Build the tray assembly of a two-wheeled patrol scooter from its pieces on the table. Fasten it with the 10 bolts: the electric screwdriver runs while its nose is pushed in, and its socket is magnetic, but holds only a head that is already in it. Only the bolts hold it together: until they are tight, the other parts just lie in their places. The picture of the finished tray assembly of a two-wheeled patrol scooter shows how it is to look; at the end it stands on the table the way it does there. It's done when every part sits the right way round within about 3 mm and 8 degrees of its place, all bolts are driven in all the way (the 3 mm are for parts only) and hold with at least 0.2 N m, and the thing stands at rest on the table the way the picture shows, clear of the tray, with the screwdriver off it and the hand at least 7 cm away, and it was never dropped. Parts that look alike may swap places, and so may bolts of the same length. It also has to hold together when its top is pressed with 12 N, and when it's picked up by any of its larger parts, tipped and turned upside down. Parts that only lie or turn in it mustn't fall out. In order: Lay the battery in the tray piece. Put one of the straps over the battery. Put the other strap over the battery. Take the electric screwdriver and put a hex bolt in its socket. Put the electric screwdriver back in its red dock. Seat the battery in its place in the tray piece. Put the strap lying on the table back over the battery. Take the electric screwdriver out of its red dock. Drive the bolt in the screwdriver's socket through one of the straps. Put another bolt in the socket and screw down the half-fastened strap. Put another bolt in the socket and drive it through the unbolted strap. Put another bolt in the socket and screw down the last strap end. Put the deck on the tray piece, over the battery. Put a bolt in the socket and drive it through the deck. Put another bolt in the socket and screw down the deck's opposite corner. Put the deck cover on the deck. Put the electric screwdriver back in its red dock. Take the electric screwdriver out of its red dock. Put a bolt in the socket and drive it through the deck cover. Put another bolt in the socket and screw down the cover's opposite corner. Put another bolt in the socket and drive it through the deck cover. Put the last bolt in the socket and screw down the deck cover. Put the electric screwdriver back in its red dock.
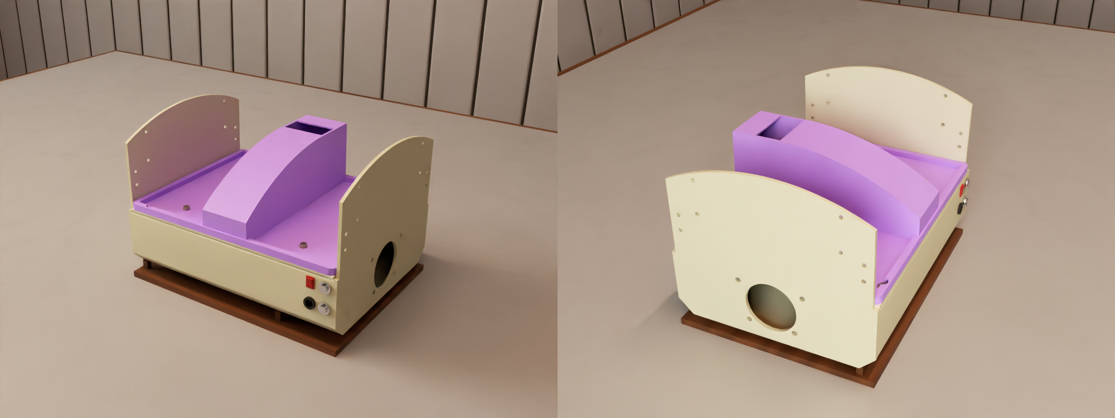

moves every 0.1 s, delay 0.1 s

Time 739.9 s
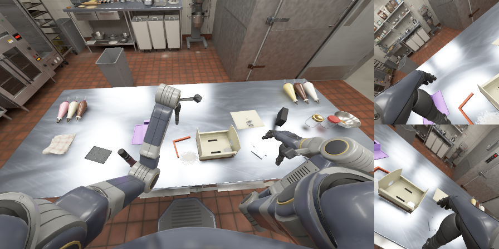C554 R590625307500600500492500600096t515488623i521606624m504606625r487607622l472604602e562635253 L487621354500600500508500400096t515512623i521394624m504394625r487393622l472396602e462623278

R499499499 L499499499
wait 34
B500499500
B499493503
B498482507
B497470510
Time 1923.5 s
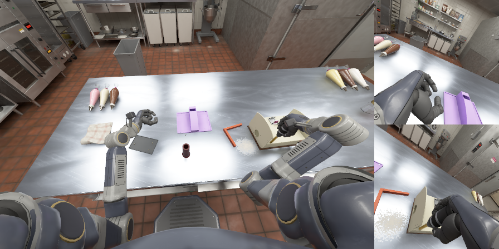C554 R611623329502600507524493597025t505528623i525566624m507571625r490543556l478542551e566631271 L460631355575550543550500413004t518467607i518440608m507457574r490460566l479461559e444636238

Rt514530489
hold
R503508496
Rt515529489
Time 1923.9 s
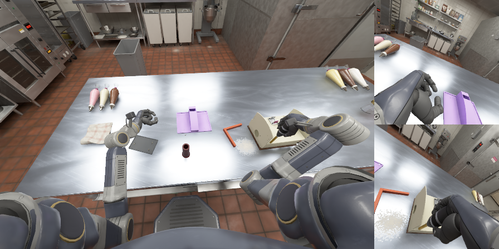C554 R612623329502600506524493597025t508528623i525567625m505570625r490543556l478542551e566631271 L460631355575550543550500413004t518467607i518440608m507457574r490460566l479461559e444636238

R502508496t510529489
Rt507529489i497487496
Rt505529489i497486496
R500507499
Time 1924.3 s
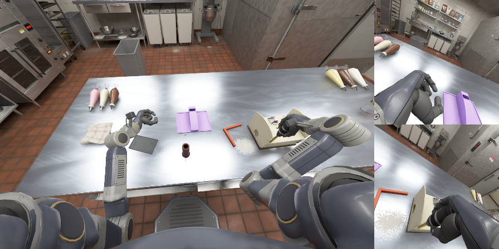C554 R612623329502600507525492596026t511528623i525568625m505569625r490543556l478542551e566631271 L460631355575550543550500413004t518467607i518440608m507457574r490460566l479461559e444636238

hold
hold
Rt505529489
hold
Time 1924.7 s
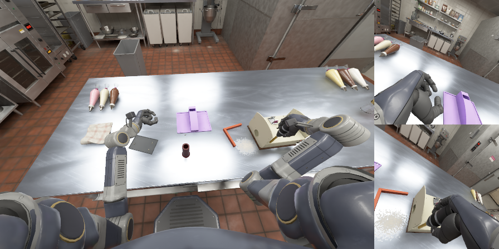C554 R612623329502600507525493596026t510528623i525567625m505570625r490543556l478542551e566631271 L460630355575550543550500413004t518467607i518440608m507457574r490460566l479461559e444636238

hold
hold
Ri497487496m501485495
hold
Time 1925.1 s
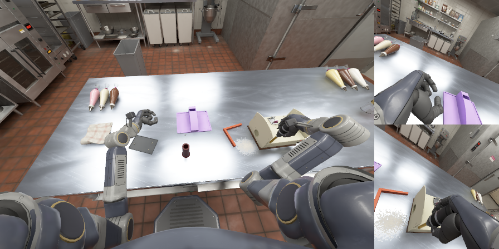C554 R612623329502600507525493596026t510528623i525567625m505570625r490543556l478542551e566631271 L460630355575550543550500413004t518467607i518440608m507457574r490460566l479461559e444636238

Rt505529489
hold
Rm500485494
hold
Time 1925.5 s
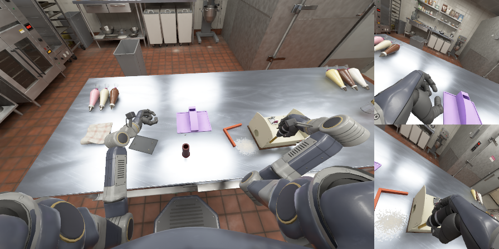C554 R612623329502600507525493596026t510528623i525567625m506570625r490543556l478542551e565631271 L460630355575550543550500413004t518467607i518440608m507457574r490460566l479461559e444636238

hold
hold
hold
hold
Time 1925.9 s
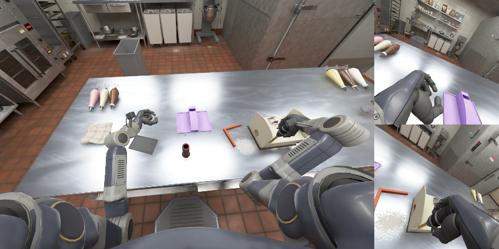C554 R612624329502600507525493596026t509528623i525567625m506570625r490543556l478542551e565631271 L460630355575550543550500413004t518467607i518440608m507457574r490460566l479461559e444636238

R501504499
Rt511528490m499483494
hold
hold
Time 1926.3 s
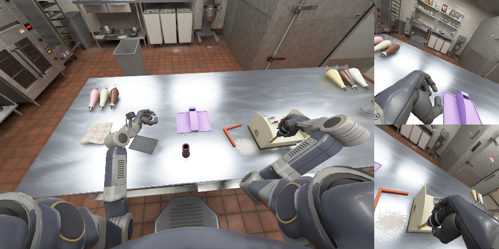C554 R612623329502600507525493597025t508528623i526567625m506570625r490543556l478542551e566631271 L460630355575550543550500413004t518467607i518440608m507457574r490460566l479461559e444636238

hold
Rm500484494
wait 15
Rt509529490
hold
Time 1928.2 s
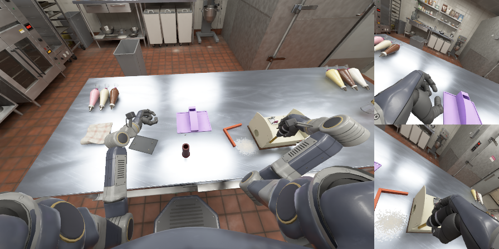C554 R612623329502600507525493596026t508528623i526567625m505570625r490543556l478542551e566631271 L460630355575550543550500413004t518467607i518440608m507457574r490460566l479461559e444636238

R500503498
R500500498t508529489
R499496499
R499491498
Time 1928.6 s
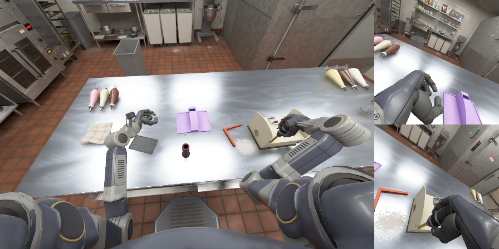C554 R611623328502600507525493596026t509528623i525568625m505570625r490543556l478542551e566631272 L460630355575550543550500413004t518467607i518440608m507457574r490460566l479461559e444636238

R499488498
R499485498
R499489498t506529489
Rt505529489
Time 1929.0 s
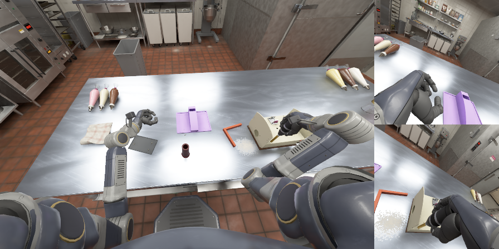C554 R611618328502600506526493596026t511528623i525568625m505570625r490543556l478542551e568629274 L460630355575550543550500413004t518467607i518440608m507457574r490460566l479461559e444636238

hold
hold
hold
Rt505529489
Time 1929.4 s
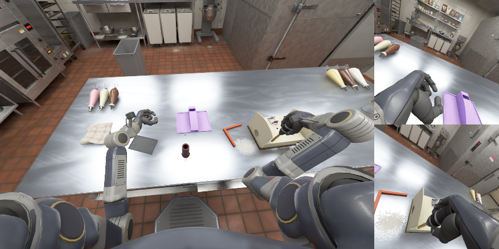C554 R611618328502600506526494596026t510528623i525568625m505570625r490543556l478542551e568629274 L460630355575550543550500413004t518467607i518440608m507457574r490460566l479461559e444636238

hold
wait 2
Rt505529489
hold
hold
